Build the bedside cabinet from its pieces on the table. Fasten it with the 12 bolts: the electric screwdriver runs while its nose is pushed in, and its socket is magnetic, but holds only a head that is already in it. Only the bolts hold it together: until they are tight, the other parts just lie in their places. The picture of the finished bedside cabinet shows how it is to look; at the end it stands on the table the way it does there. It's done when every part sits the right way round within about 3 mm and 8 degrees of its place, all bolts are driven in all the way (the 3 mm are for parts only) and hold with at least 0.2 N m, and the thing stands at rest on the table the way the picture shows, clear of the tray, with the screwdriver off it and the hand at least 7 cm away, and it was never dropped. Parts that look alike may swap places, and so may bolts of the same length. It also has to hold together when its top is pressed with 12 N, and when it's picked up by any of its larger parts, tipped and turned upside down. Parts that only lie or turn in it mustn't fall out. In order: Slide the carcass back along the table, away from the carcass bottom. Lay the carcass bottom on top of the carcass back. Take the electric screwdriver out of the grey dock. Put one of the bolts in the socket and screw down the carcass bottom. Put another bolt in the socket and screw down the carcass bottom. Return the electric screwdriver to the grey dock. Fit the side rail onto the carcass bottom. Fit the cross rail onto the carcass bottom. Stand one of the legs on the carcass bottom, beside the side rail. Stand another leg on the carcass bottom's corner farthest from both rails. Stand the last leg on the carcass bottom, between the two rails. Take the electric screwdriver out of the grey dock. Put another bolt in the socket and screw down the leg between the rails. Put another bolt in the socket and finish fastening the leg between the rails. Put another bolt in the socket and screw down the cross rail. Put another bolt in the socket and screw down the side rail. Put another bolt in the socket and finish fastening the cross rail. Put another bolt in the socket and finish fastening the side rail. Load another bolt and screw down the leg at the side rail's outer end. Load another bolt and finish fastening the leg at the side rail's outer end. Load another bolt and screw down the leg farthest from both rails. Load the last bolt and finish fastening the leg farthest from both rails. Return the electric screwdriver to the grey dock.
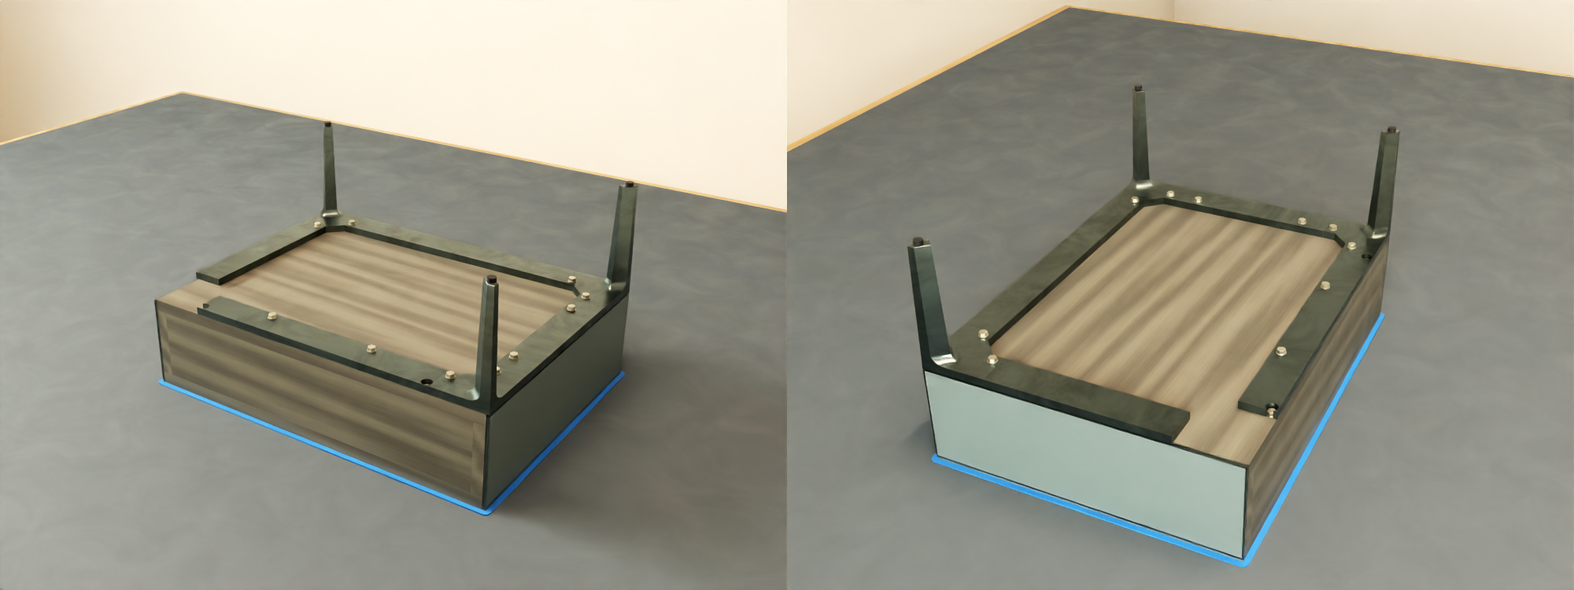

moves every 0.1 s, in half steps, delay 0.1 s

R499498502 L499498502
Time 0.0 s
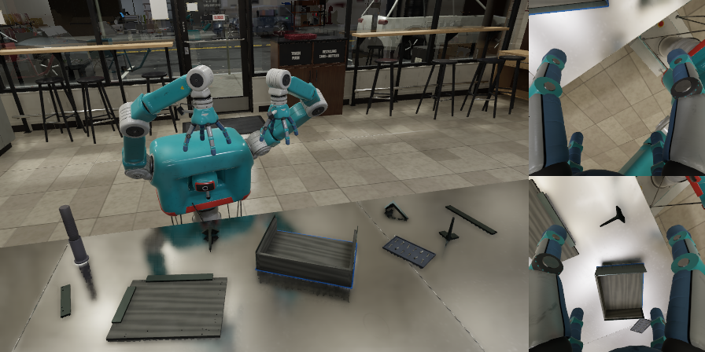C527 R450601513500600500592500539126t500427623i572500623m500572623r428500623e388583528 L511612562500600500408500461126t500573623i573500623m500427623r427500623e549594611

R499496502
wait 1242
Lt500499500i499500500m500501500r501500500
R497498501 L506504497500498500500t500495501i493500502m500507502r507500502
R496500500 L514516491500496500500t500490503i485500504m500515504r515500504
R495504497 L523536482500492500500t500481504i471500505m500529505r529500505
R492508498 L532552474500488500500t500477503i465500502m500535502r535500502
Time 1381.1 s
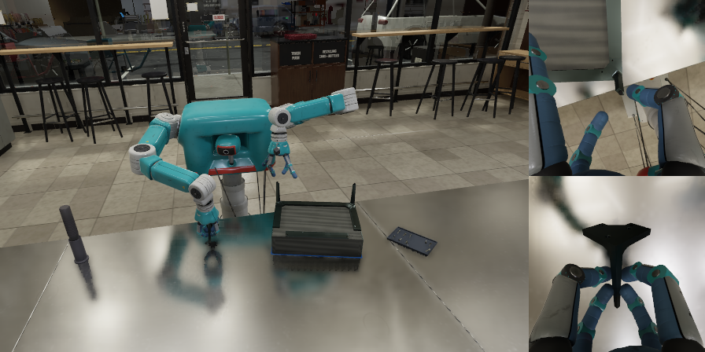C527 R444684508498598520578514439015t500485621i514500620m500513620r486500620e385622537 L509645547498599486421490440034t500523623i593500611m500477623r405500609e576587585

hold
R499494502
hold
Rt500507496
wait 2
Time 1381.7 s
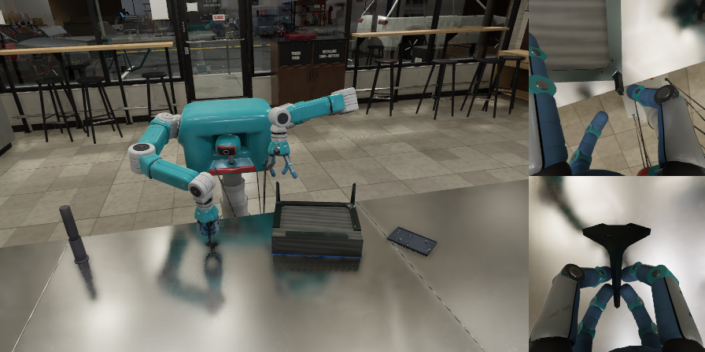C527 R443683508498598520578514439015t500485621i514500620m500513620r486500620e385622537 L509645547498599486421490440034t500523623i593500611m500477623r405500609e576587585

hold
hold
Rm500493497
hold
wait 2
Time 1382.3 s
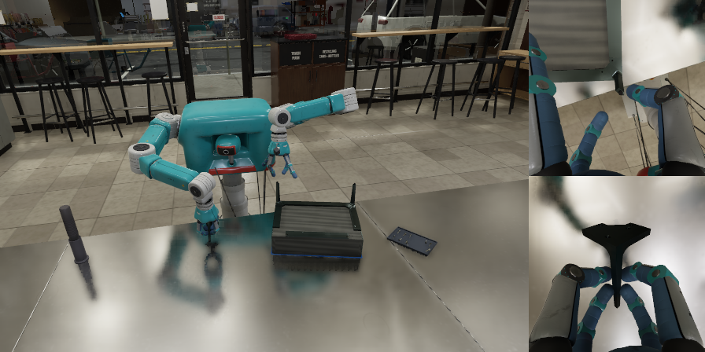C527 R443683508498598520578514439015t500485621i514500620m500514620r486500620e385622537 L509645547498599486421490440034t500523623i593500611m500477623r405500609e576587585

Rr508500496
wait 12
Rm501492497
Rm501492497
Rm501492497
Rm501492496
Rm501492496
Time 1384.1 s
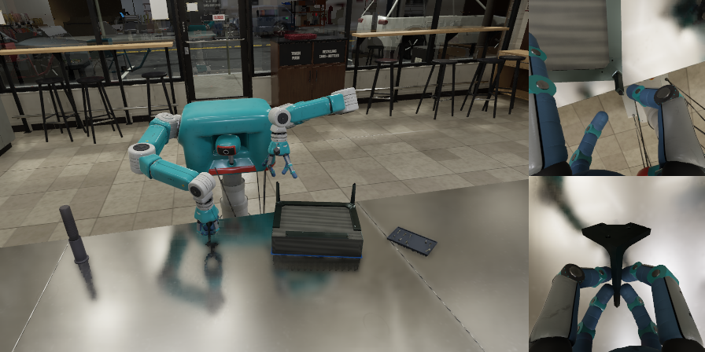C527 R443683508498598520578514439015t500485621i514500620m500513621r486500620e385622537 L509645547498599486421490440034t500523623i593500611m500477623r405500609e576587585

Rm501492496
Rm501492496
Rm501492496
Rm501492496
Rm501492496
Rm501492496
Rm501492496
Rm501492496
Rm501492496
Rm501492496
Rm501492496
Rm501492496
Rm501492496
Rm501492496
Rm501492496
Rm501492496
Rm501492496
Rm501492496
Rm501492496
Rm501492496
Rm501492495
Rm501492495
Rm502492496
Rm502492496
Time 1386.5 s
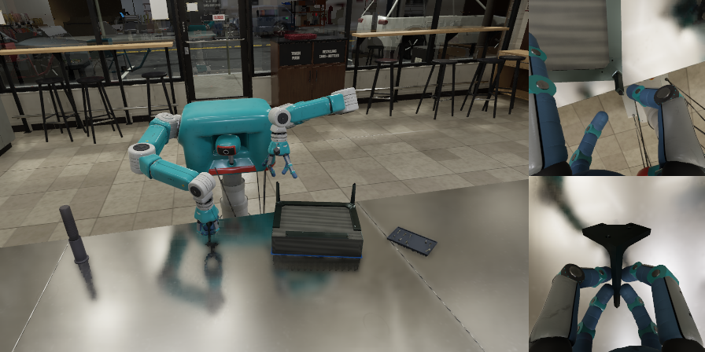C527 R443683508498598520578514439015t500485621i514500620m500513620r486500620e385622537 L509645547498599486421490440034t500523623i593500611m500477623r405500609e576587585

Rm502492496
Rm502492496
Rm502492496
Rm502492496
Rm502492496
Rm502492496
Rm502492496
Rm502492496
Rm502492496
Rm502492496
Rm502492496
Rm502492496
Rm502492496
Rm502492496
Rm502492496
Rm502492496
Rm502492496
Rm502492496
Rm502492496
Rm502492496
Rm502493496
Rm502493496
Rm502493496
Rm502492496
Rm502493496
Rm502493497
Rm502493497
Rm502493497
Rm502492496
Rm502492496
Rm502492496
Rm502492496
Rm502492496
Rm502492496
Rm502493496
Rm502493496
Rm503493496
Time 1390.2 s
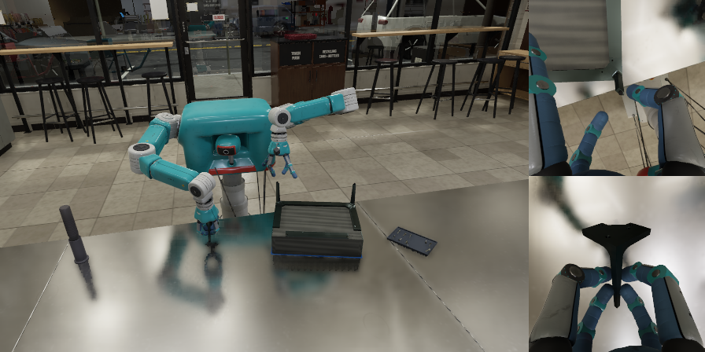C527 R443683508498598520578514439015t500485621i514500620m500513620r486500620e385622537 L509645547498599486421490440034t500523623i593500611m500477623r405500609e576587585

Rm503493497
Rm503493497
R501496503498498499500m503493497
R509492505497494494500m503492496 L500496500502498501500
R519486507491490486500m503493496 L502492496504494505500
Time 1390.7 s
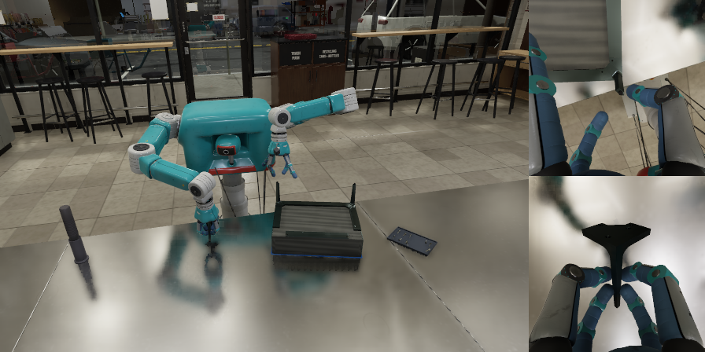C527 R444682508500598519579512440015t500485621i514500620m500513620r487500620e385621537 L509645547498599486421490440034t500523623i593500611m500477623r405500609e576587585

R535476516483484476500m503493497e470488500 L505488491507492508500
R549466523478476464500m503493497 L507484486510488512500
R557460525475472458500m503493497 L508478480512484515500
R561458525472470454500m503493496 L510472472518480518500
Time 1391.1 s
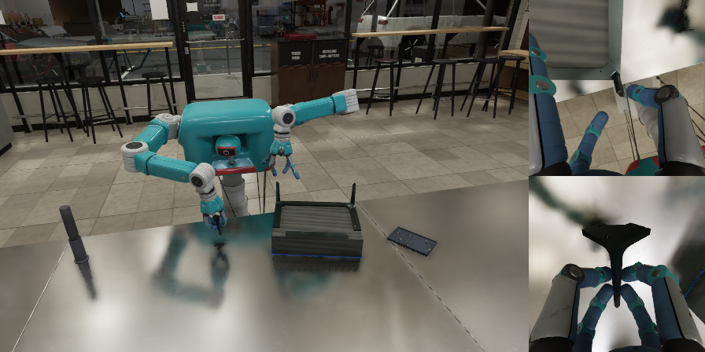C527 R453678511518598507587488452015t500485621i514500620m500513620r487500620e379620538 L510642545491599492426488433034t500523623i593500611m500477623r405500609e577588586

R565458527470468453500m503493496 L516472470521478520500e504502500
R566458525470468453500m503493497 L518472469520476522500
R567456528467470456500m503493497 L517470468520476522500
R567460528464474456500m503493497 L516470470522476523500
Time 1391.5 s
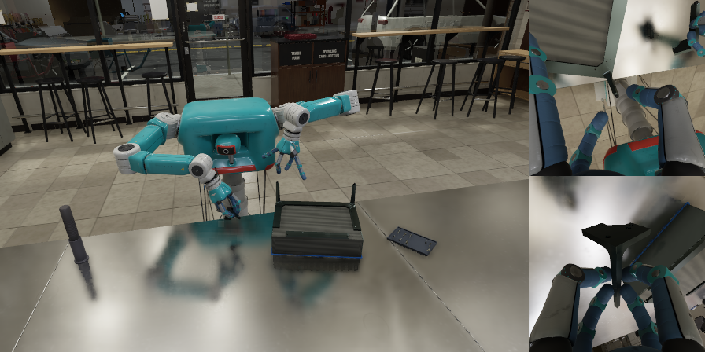C527 R470668517555583493582445484015t500485621i514500620m500513620r487500620e371624539 L514636537474596505443489419034t500523623i593500611m500477623r405500609e578590586

R567458528459478458500m503493497 L513470471522476523500
R564456529455480461500m503493497 L513470471520476522500
R561458530451484463500m503493497 L514472469520476522500
R562462528450486463500m503493496 L513474471520478522500
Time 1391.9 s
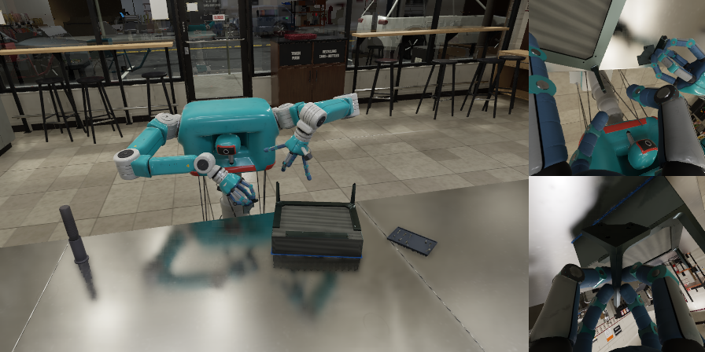C527 R485659523578558479562423518015t500485621i514500620m500513620r487500620e371630540 L517629530456588514461495408034t500523623i593500611m500477623r405500609e578592584

R563460526450488463500m503493496 L508484477518482518500
R563460526449490464500m503493496 L502494488511486513500
R561466525451490468500m503493497 L494506499505492507500
R555472520457492471500m503493497 L488512505
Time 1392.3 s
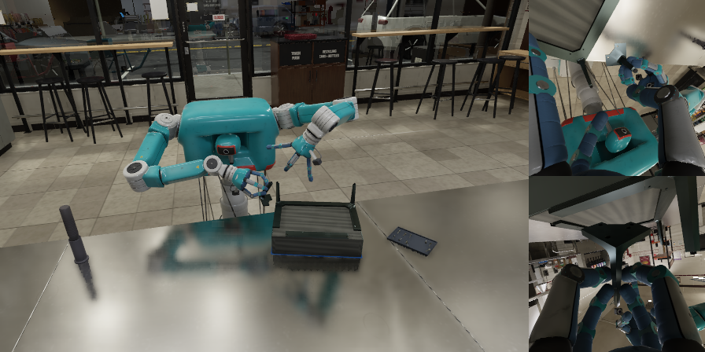C527 R500650528592526471538423552014t500485621i514500620m500513620r487500620e379646543 L517628527445582517471500404034t500523623i593500611m500477623r405500609e577595582

R538480513468494479500m503493497 L488512505
R520488508481496488500m503493497 L491508504
R509492505492498494500m503493496
Rm503493496
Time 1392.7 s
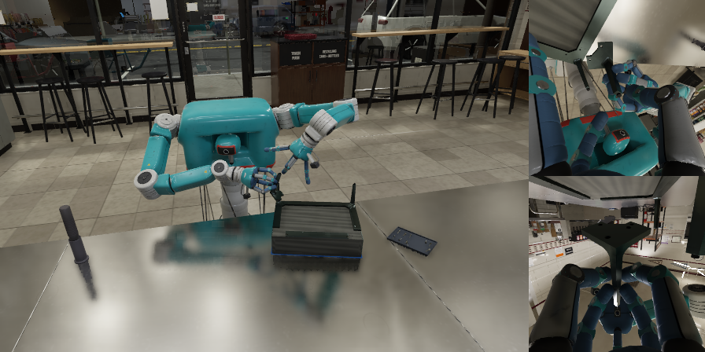C527 R505647530595511472527429565014t500485621i514500620m500513620r487500620e383653546 L515631527445582517471500404034t500523623i593500611m500477623r405500609e577596582

Rm503493496
Rm503493497
Rm503493497
Rm503493497
Rm503493496
Rm503493496
Rm503493496
Rm503493497
Rm503493497
Rm503493497
Rm503493496
Rm503493496
Rm503493496
Rm503493497
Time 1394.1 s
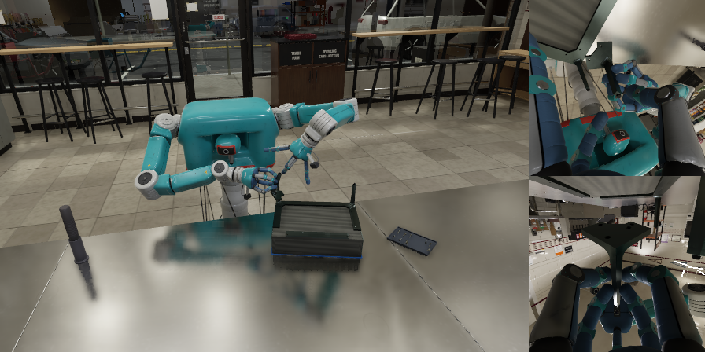C527 R506647529595510471527429565014t500485621i514500620m500513620r487500620e384654547 L515631527445582517471500404034t500523623i593500611m500477623r405500609e577596582

Rm503493497
Rm503493497
Rm503493496
Rm503493496
Rm503493496
Rm503493497
Rm503493497
Rm503493497
Rm503493496
Rm503493496
Ri491500496m503493496
Rm503493497
Rm503493497
Rm503493497
